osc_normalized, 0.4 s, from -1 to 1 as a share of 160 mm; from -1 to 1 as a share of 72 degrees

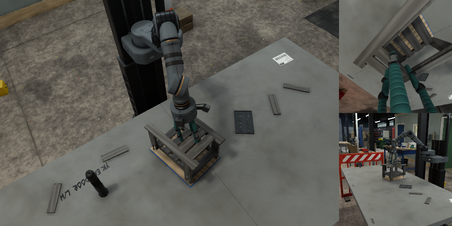R 639 -117 223, 15 4 -99, -97 -20 -15, 61. Base. Camera 1177 -454 1242, -54 26 -80, 53 85 -8

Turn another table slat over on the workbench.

[-0.205, -0.349, 0.181, -0.017, 0.017, 0.104, -0.12, 0.000, 0.000, 0.000]
